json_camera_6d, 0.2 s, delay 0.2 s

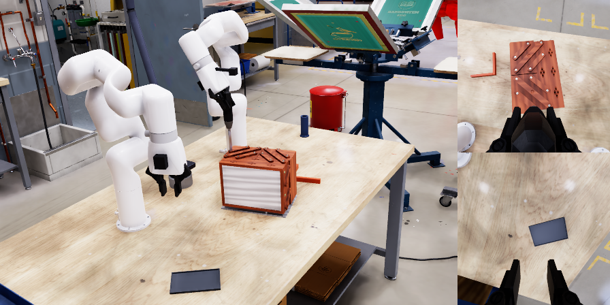R -168 99 1378, 6 92 39, 97 3 -22, 34. L -8 -182 1752, 51 85 11, -45 38 -81, 32. Camera 907, -7 -92 -39
{"right": {"position": [-0.168, 0.099, 1.378], "rotation": [0.217, -0.395, 0.893, 0.974, 0.027, -0.224], "gripper": 0.034}, "left": {"position": [-0.008, -0.182, 1.752], "rotation": [0.728, -0.363, -0.582, -0.454, 0.381, -0.806], "gripper": 0.032}}

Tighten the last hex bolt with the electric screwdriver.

{"right": {"position": [-0.168, 0.099, 1.378], "rotation": [0.217, -0.395, 0.893, 0.974, 0.027, -0.224], "gripper": 0.034}, "left": {"position": [0.003, -0.207, 1.746], "rotation": [0.730, -0.359, -0.581, -0.454, 0.380, -0.806], "gripper": 0.000}}
